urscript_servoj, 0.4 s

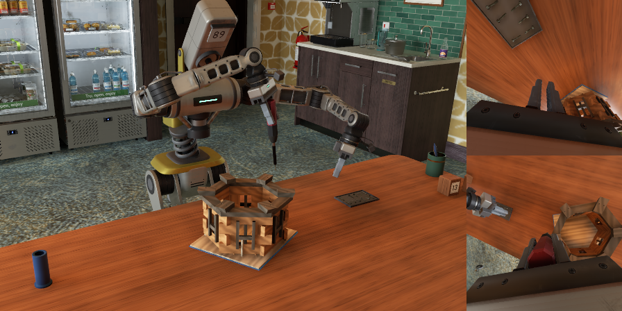R joints 109 12 -76 90 -82 88 -130, 425 68 388, 23 29 -93, 54 -83 -13, 30. L joints 67 71 -71 88 104 -85 61, 424 368 136, -7 -35 -93, 74 -65 19, 12. Torso joints 394. Base. Camera 1688 -857 827, -80 49 -34, 52 85 1
servoj([1.9102, 0.2011, -1.3307, 1.5657, -1.4239, 1.5345, -2.2624]) # right
rq_move(186) # right
servoj([1.1715, 1.2477, -1.2437, 1.5340, 1.8119, -1.4867, 1.0616]) # left
rq_move(228) # left
set_torso([0.394])
set_base([0.000, 0.000, 0.0000])

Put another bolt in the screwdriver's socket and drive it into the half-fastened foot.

servoj([1.9637, 0.1331, -1.3681, 1.5250, -1.4126, 1.6324, -2.2576]) # right
rq_move(255) # right
servoj([1.0892, 1.3182, -1.2778, 1.5351, 1.6066, -1.3911, 0.5765]) # left
